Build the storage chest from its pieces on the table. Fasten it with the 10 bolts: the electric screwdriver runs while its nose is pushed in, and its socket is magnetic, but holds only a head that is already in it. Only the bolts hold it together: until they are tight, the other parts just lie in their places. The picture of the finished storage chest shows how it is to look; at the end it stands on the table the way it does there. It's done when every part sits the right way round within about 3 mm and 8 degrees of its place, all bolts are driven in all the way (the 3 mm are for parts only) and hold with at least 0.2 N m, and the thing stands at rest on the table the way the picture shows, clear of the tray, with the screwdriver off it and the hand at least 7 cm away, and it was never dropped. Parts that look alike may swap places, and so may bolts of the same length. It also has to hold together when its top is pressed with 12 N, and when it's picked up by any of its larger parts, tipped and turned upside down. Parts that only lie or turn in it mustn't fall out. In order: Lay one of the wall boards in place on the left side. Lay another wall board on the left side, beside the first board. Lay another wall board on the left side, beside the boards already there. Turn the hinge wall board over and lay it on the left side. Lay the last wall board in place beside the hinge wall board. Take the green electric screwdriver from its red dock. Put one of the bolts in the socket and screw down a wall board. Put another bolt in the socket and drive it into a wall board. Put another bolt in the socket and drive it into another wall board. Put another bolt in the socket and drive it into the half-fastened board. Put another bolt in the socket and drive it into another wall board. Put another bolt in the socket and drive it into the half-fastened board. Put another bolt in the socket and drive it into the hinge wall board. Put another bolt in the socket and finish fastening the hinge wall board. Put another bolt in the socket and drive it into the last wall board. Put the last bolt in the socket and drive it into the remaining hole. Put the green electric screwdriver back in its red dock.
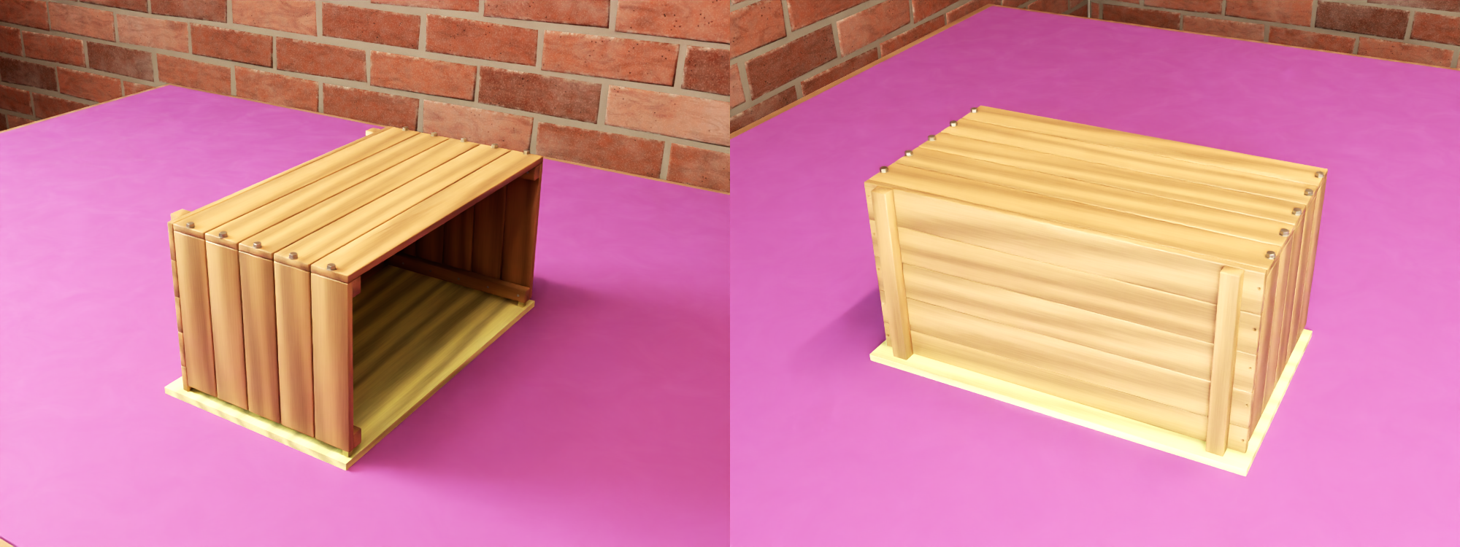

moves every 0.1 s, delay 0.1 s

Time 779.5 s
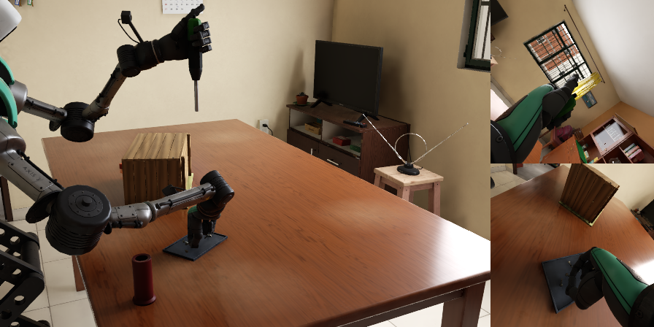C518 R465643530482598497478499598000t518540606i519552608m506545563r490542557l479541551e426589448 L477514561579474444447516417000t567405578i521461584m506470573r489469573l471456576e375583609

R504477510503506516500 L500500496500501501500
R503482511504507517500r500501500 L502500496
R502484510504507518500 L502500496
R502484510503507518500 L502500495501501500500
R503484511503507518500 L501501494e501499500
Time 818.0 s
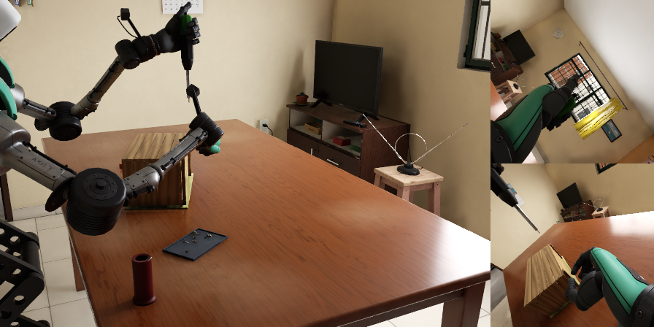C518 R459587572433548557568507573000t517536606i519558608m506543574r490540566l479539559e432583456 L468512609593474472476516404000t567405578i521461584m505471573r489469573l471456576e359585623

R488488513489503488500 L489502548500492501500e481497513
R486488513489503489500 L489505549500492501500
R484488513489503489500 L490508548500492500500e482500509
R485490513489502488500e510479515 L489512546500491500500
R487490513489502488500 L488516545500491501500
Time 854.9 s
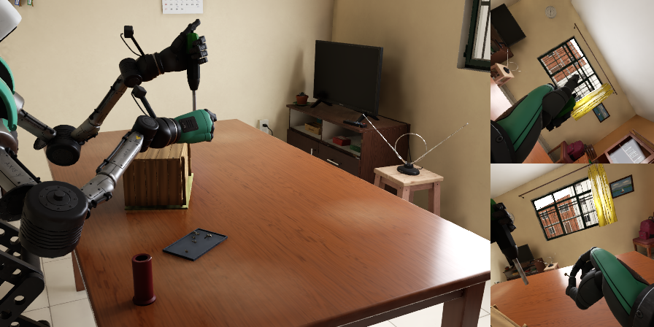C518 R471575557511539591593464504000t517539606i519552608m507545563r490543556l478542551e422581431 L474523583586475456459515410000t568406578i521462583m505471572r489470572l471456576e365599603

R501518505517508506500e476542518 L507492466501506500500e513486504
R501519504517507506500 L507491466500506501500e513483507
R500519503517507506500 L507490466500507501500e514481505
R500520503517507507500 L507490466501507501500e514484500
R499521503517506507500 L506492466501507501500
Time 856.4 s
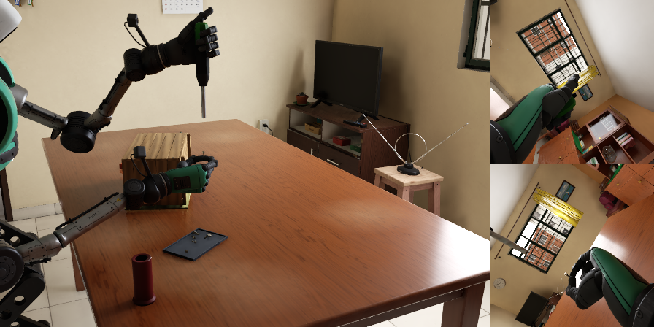C518 R473595560532483593594500467000t517539606i519551607m507545563r490543556l478542551e374622467 L481516550575475439440515421000t568406578i521462583m505471572r489470572l471456576e379587597

hold
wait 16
Ri500497499
hold
hold
hold
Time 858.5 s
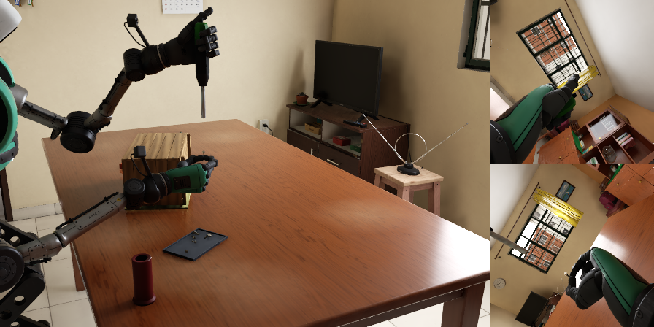C518 R473595560532483593594500467000t517539606i519551608m507545563r490543556l478542551e375622467 L481516550575475439440515421000t568406578i521462583m505471572r489470572l471456576e379587597

hold
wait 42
R499499500499500501500 L499500500501499500500
R499498499495500503500 L499503501501494500500
R499497498491500504500 L500508502501489501500
R498497497488500506500 L501511502501486501500e500509482
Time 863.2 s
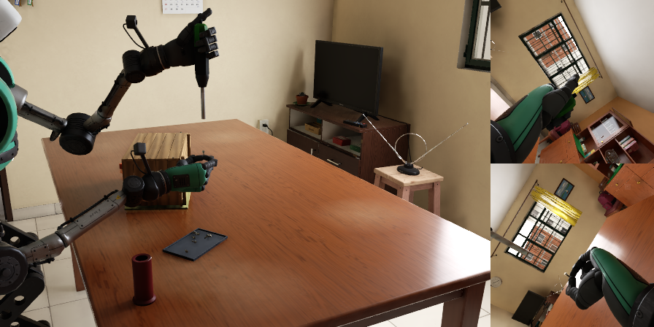C518 R473595560533488594594501467000t518540606i519551608m507545563r490543556l478542551e378621464 L481517551578475443445516418000t568406578i521462583m505471572r489470572l471456576e379588596

R498498497486500507500t501504498i501496497 L502514502500484501500e500509480
R498499498487500506500 L502515503500482500500e501507481
R498500499491499504500 L502517503500482500500e503502487
R499500500495499502500 L502519503501483500500e504497494
L501520502501486500500e504495500
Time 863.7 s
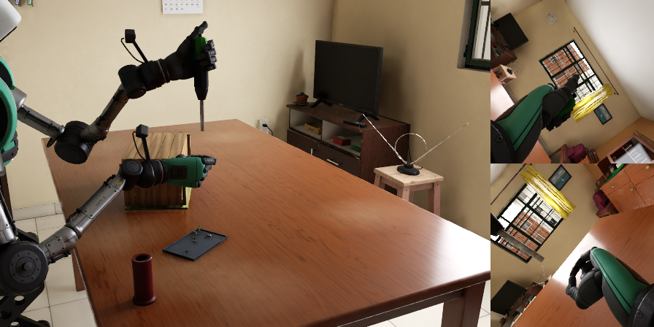C518 R472595559533509594594503467000t518540606i519551608m507545563r490543556l478542551e392616452 L483525553591475467471516406000t568406578i521462583m505471572r489470572l471456576e379592588

R500499500 L500522500500491501500e501498505
L499520500
L500516499
L500510499
hold
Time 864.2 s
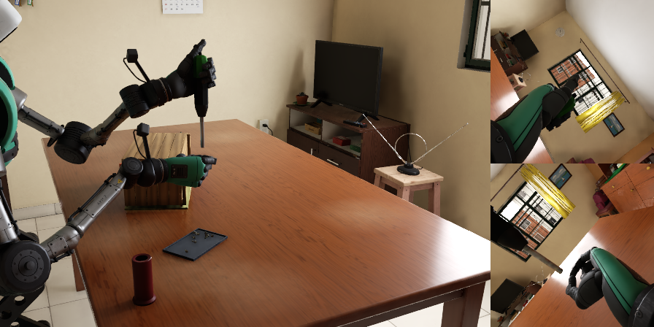C518 R472595559533510594594503467000t518540606i519551608m507545563r490543556l478542551e394615452 L483535554594475478481516403000t568406578i521462583m505471572r489470572l471456576e379593589

L500500499
hold
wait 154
R499501498499499500500 L499498500
R498504494495497500500t500502499i500499499m500499503r500498502l501499502 L500496500
R497508489490495499500t500498500i500504500m500499506r500498506l501498505 L500495500
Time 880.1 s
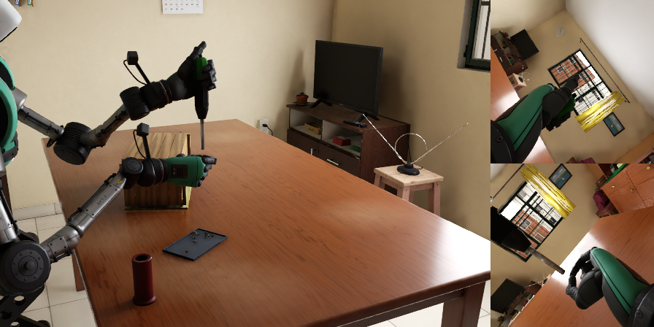C518 R472595559532511594594503467000t518540606i519551608m507545563r490543556l478542551e394615451 L483536554594475477481516403000t568406578i521462583m505471572r489470572l471456576e379593588

R497512485486493499500t500496501i499506500m500499510r500497507l501498508 L500493499
R497515483483491499500r500499508 L500491500
R497516484483490499500 L499489501
R497516484483491499500m499500502r500500502l500500502 L498488502500501500500e503494505
R496515484483491499500r500500501 L497487502500503500500
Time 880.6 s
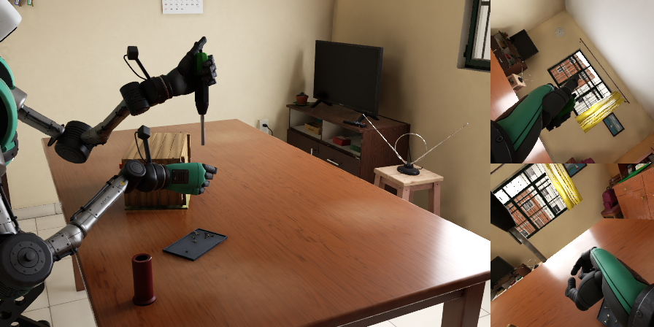C518 R470603552521533592598495480000t518537606i518557608m507543573r490540565l479539559e402605436 L484533554594475477481516403000t568406578i521462583m505471572r489470572l471456576e380592588

R496513484482490498500m500500501 L497486504500504501500
R497514485482490498500 L496486505500505501500
R498515486483491499500 L496486505501506501500
R498516486483491499500 L496487505501507500500
R497516485483491499500 L495487506500507500500
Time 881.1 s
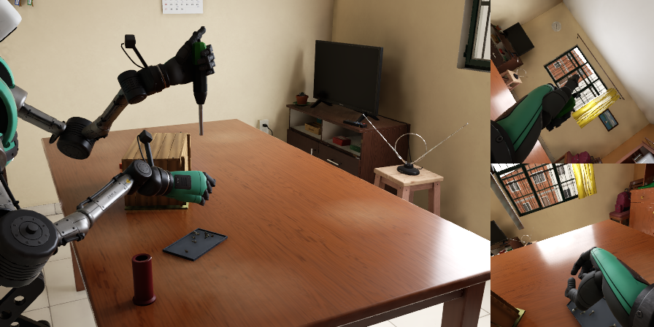C518 R468612543508560580599489499000t518536607i518557608m507543574r490540566l479539560e410591425 L482527555592476470473516405000t568406578i521462583m505471572r489470572l471456576e380590592

R496515485482490499500 L495488506500507501500
R495515485482490499500 L495488506500508501500
R496515486483491498500e509482496 L495489505500508500500e496494516
R497516487483491498500 L495489505500507500500
R497515487483491499500 L495488506501507501500
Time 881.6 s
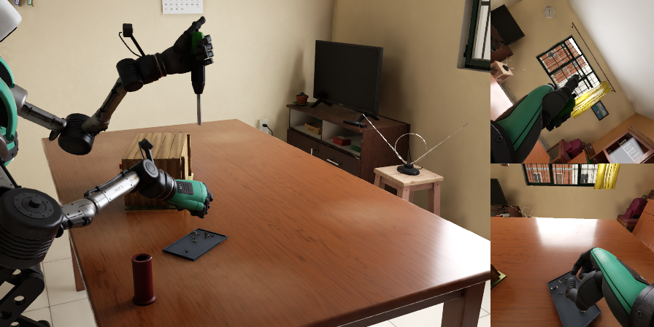C518 R466621535498581558598489519000t518536607i518557608m507543574r490540566l479539560e415580421 L480521558587475458461515409000t568406579i521462583m505471572r489470572l471456576e378589599

R496515486483491499500 L495488506501507501500
R496515485483491499500 L496488506501507500500
R495517485483490499500 L497490505500506500500
R495519486483491499500 L497491504500505501500
R496521488485492499500 L496493503501504501500
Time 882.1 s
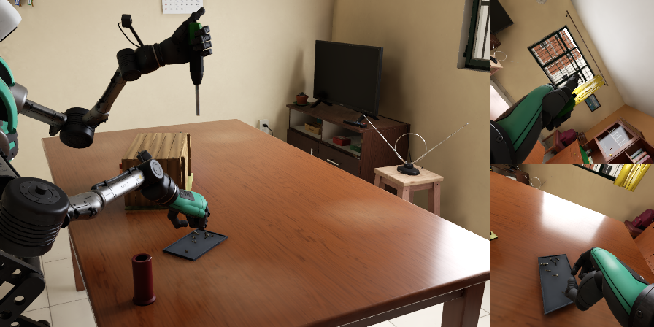C518 R464630526493595530593495537000t518536607i518557608m507543574r490540566l479539560e418576422 L478516560582475448450515415000t568406579i521462583m505471572r489470572l471456576e376586605

R497521492491495499500 L497494503501503500500
R499517496 L498496502
R499509499499500500500
hold
hold
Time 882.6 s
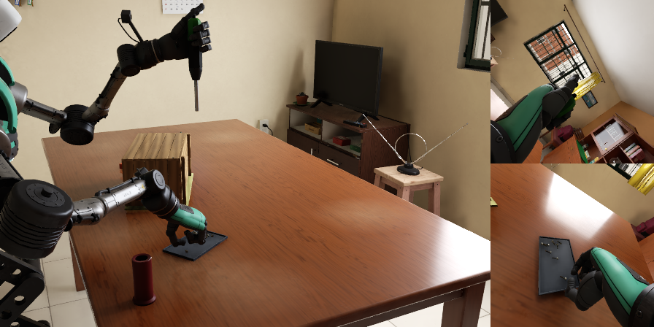C518 R463640522492598516590500544000t518536607i518557608m507543574r490540566l479539560e418578423 L477514562579475445447516417000t568406579i521462583m505471572r489470572l471456576e375585608

hold
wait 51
R499502502
R497506505500502499500
R495509508500504499500
R495509509500504500500
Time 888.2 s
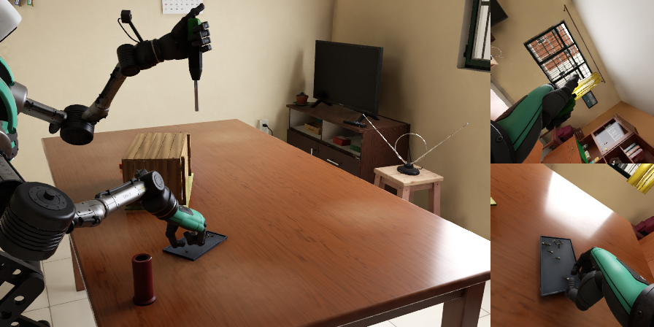C518 R463642524493599515591500542000t518536607i518557608m507543574r490540566l479539560e418579424 L477514562579475445447516417000t568406579i521462583m505471572r489470572l471456576e375585608

R496508507
R498508504500501500500
R499507501
R499505500
R499503500
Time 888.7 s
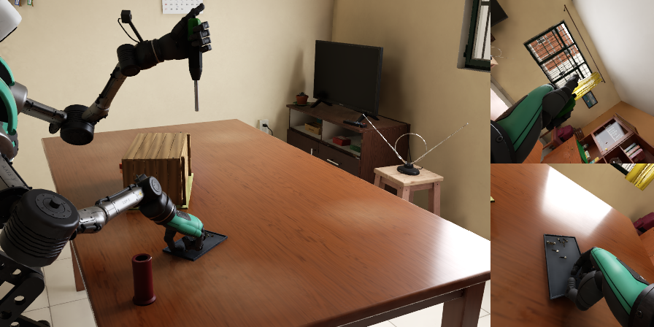C518 R462646526493598516592500540000t518536607i518557608m507543574r490540566l479539560e418584427 L477514562579475445447516417000t568406579i521462583m505471572r489470572l471456576e375585608

hold
hold
L500499500
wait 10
Rt499499500
hold
Rt499499501
Ri500499500
Rt500504500i500495500
hold
Ri501495500
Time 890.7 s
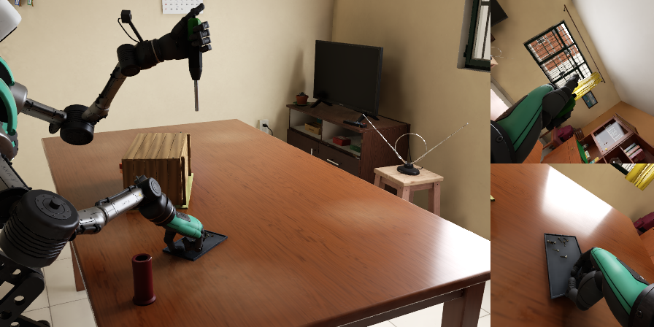C518 R461646526493598516592500540000t517538606i519555608m507543574r490540566l479539560e418584427 L477514562579475445447516417000t568406579i521462583m505471572r489470572l471456576e375585608

Rt500503500
Rt500500501i500500501
Rt500501499i500498499r500500499l500500499
Rt501503497i501496497m500500497r500500497l500500497
hold
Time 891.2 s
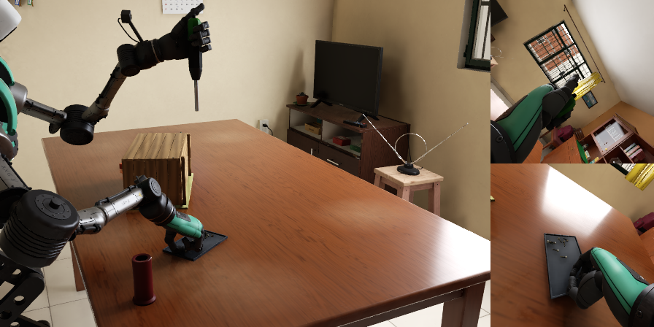C518 R461646526493598516592500540000t517540606i519553608m507543574r490540566l479539559e418584427 L477514562579475445447516417000t568406579i521462583m505471572r489470572l471456576e375585608

Rt501504498i501495497m500500497r500500497
Rm500500497r500500497l501501498
Rm500500497l501501498
Rm500500497r500500497l501501498
Rm500500497r500500497l500500498
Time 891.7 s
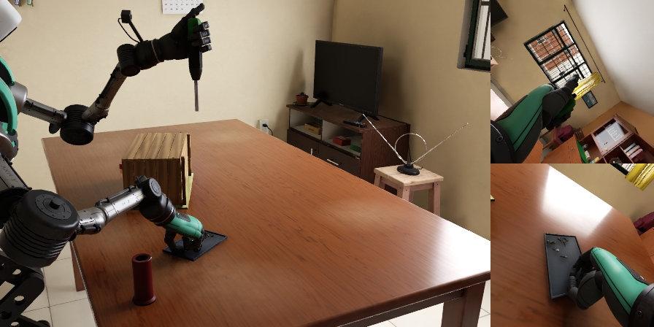C518 R461646526493598516592500540000t518539606i519552608m507543569r490540561l479540555e418584427 L477514562579475445447516417000t568406579i521462583m505471572r489470572l471456576e375585608

Rm500500497l500500498
Rm500500497r500501497l500500498
Rm500500497l500500498
Rm500501498l500501498
Rr499501499
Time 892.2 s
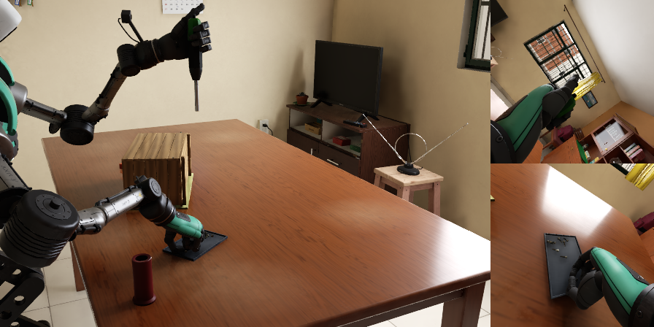C518 R461646526493598516592500540000t518539606i519552608m507544564r490541557l479541552e418584427 L477514562579475445447516417000t568406579i521462583m505471572r489470572l471456576e375585608

Rm500501499l500501499
Rr500502499 L499499498
L499498497
R500494499 L499499494e502498499
R500486499500500499500 L498499491500499501500
R501478503498498496500 L497499488
R501475507496495493500 L497498487500498500500
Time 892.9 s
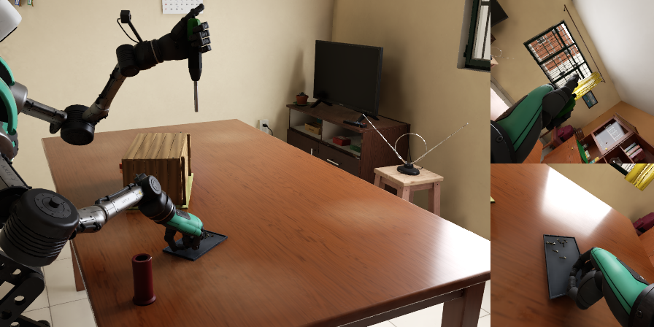C518 R462644526493599516592500540000t518539606i519552608m507545563r490543556l478542551e418583427 L476514560580475445447515416000t568406579i521462583m505471572r489470572l471456576e376585606

R502476510494492489500 L498498485501498500500e506499491
R502481511493491487500 L498500483501497501500
R502484512492490486500 L496499480
R502485512492490486500 L496499479500497501500
R502484512493490485500 L496498479500497500500e509499486
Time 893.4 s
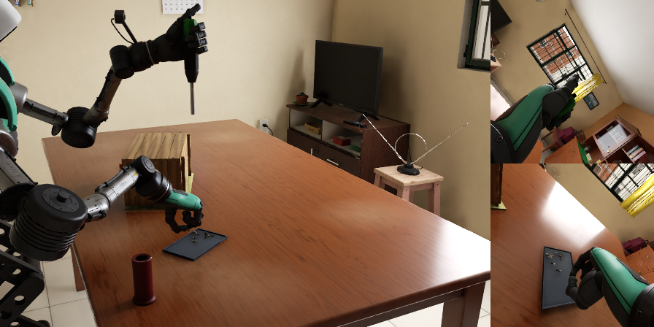C518 R463633531511599506584488552000t518539606i519552608m507545563r490543556l478542551e421583430 L475514552582475448450516415000t568406579i521462583m505471572r489470572l471456576e379585601

R502484511493490485500e507498508 L497498478500497500500
R502485511493490486500 L497498478
R501484512492490486500 L496498478501498501500
R500486511492490486500 L496500479501497501500
R501485511493489486500 L496500478500497500500e508493488
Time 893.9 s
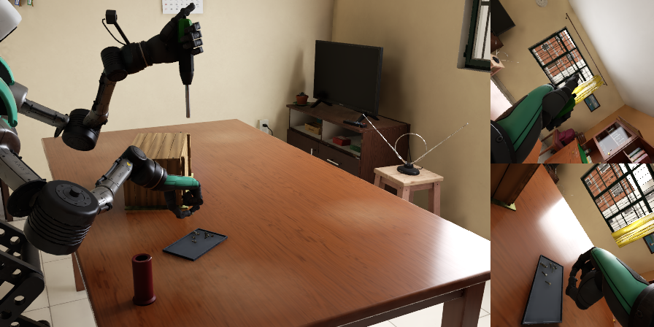C518 R466625536536593497569476569000t518539606i519552608m507545563r490543556l478542551e425582435 L474514541584475452454515412000t568406579i521462583m505471572r489470572l471456576e383585592

R501485511493490486500 L496501478500497500500e509488495
R500485511493490486500 L496503479500497501500e509485498
R501486511492490485500 L496506481501497501500e508485499
R502486511492490485500 L497507482501497501500e507485499
R502486511493490486500 L497510484500497501500e507487499
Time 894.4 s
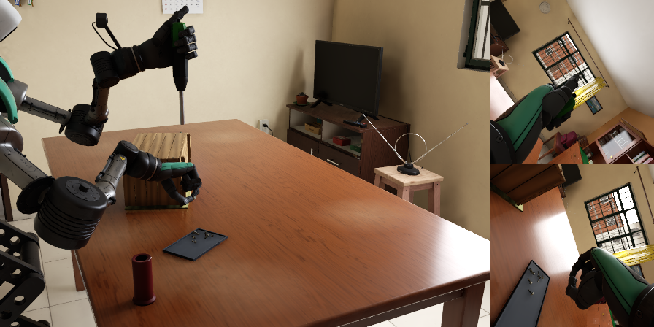C518 R467617542559580493548472583000t518539606i519552608m507545563r490543556l478542551e427582439 L472515530587475457459515410000t568406579i521462583m505471572r489470572l471456576e387579589

R502486511493490486500 L498512484500497501500e506487498
R502486510493490486500 L499515485501497501500e505488498
R503485510493490486500 L499515487501497500500e505487499
R502486510492489486500 L499517488e505489498
R502486511492489486500 L499516488500498501500e505488497
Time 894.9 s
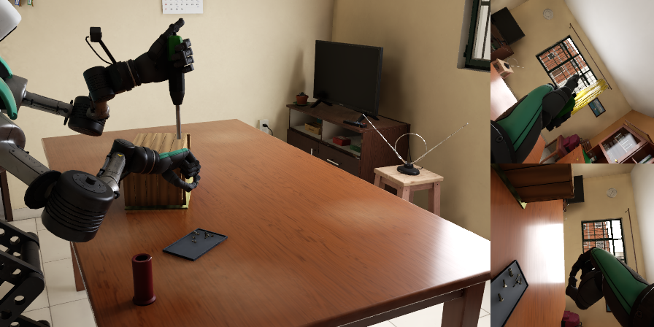C518 R469609548579562496525474593000t518539606i519552608m507545563r490543556l478542551e429580441 L471523523589475462465516408000t568406579i521462583m505471572r489470572l471456576e390573588

R502485510493490486500 L498516489500497501500e505488496
R502486509493490486500 L498515490e505488496
R503486509493490485500 L498513491501498501500e504490496
R504487509492490485500 L498511493i500501497e503492496
R504486509493490486500 L498509495500499501500
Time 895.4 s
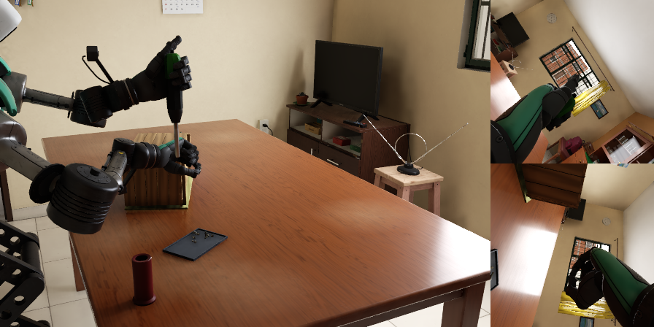C518 R471601553592540505501484599000t518539606i519552608m507545563r490543556l478542551e431577442 L471531517590474465468516406000t568406579i521462583m505471572r489470572l471456576e393568586

R503486509493490486500 L498508497500499501500
R503487509493491488500 L499505498
R503489508494492490500 L500503499501499501500
R501493505497495494500 L500501499
R500496502
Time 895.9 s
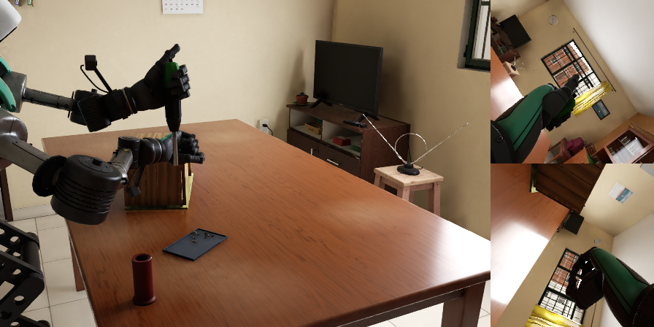C518 R473594558597519517483499599000t518539606i519552608m507545563r490543556l478542551e433573442 L470535516591475467470516406000t568406579i521462583m505471572r489470572l471456576e393568584

L499499499500500501500
L499499500
hold
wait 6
Rt501505498
hold
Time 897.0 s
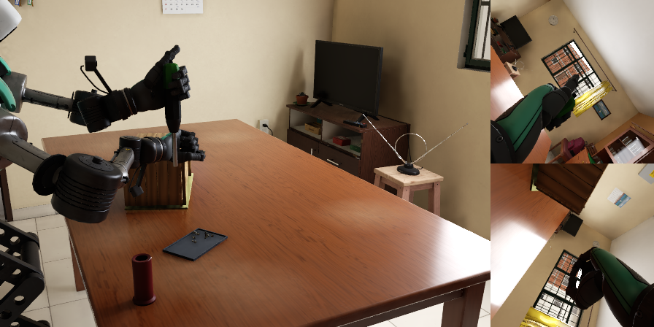C518 R474593559597517518481500598000t518539606i519552608m507545563r490543556l478542551e433572442 L470536516591475467470515406000t568406579i521462583m505471572r489470572l471456576e393568584

hold
hold
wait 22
Ri500496498
hold
hold
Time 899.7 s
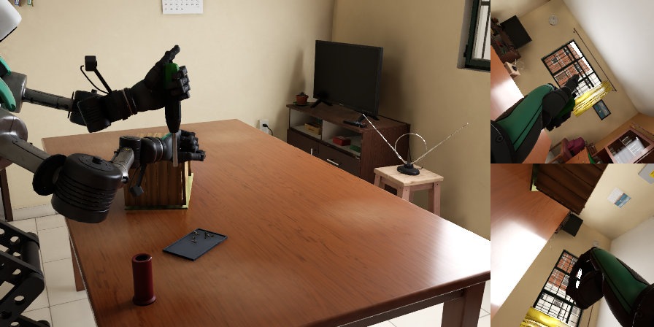C518 R474593559597517518481500598000t518540606i519552608m507545563r490543556l478542551e433572442 L470536516591475467470515406000t568406579i521462583m505471572r489470572l471456576e393568584

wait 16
Rt500505497
hold
hold
hold
hold
hold
L499497500
L499491502500499501500e502493501
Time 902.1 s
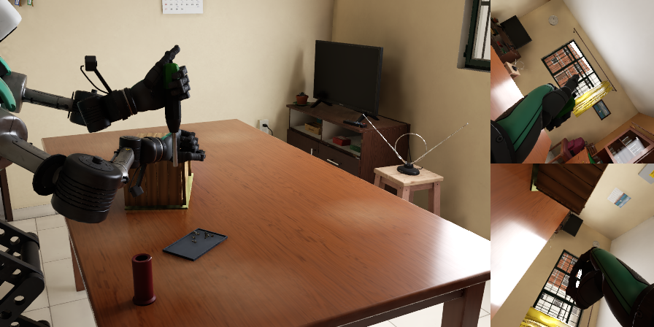C518 R474593559597517518481500598000t518540606i519552608m507545563r490543556l478542551e433572442 L470536516591475467470515406000t568406579i521462583m505471572r489470572l471456576e393568584

L499481504499499502500e504482503
L501467505498499504500e506465504
L502456507498499506500e506450504
L502449508498498507500e504442504
L501447510497497507500e500441503
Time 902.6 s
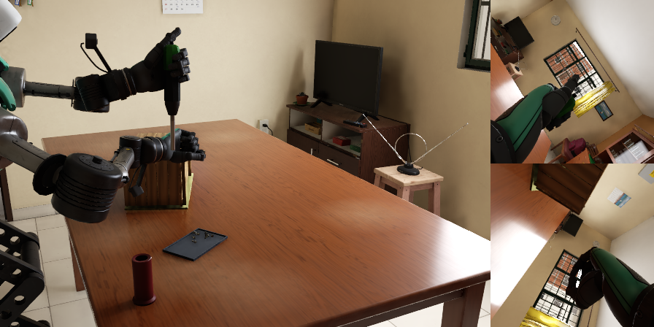C518 R474593559597517518481500598000t517540606i519552608m507545563r490543556l478542551e433572442 L471524518593478469471512405000t568406579i521462583m505471572r489470572l471456576e395555585

L500447512496497508500e495442502
L500448515496497510500e489443503
L502452521494496513500e485446503
Re501498500 L505459527493496514500e483453504
L507479533492497515500e487474511
